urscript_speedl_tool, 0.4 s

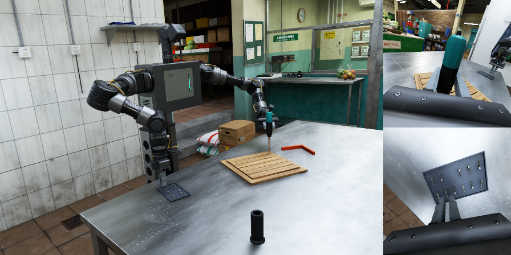R -165 546 1164, 1 100 0, 44 0 -90, 10. L 390 415 1494, -19 0 -98, -98 0 19, 32. Base. Camera 588, -2 25 97, 100 7 0

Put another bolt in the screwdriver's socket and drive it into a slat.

speedl(in_tool([0.000, 0.000, 0.000, 0.00, 0.00, 0.00]), a=5) # right
rq_move(232) # right
speedl(in_tool([-0.024, 0.000, -0.001, 0.00, 0.00, 0.00]), a=5) # left
rq_move(254) # left
set_base([0.000, 0.000, 0.000])
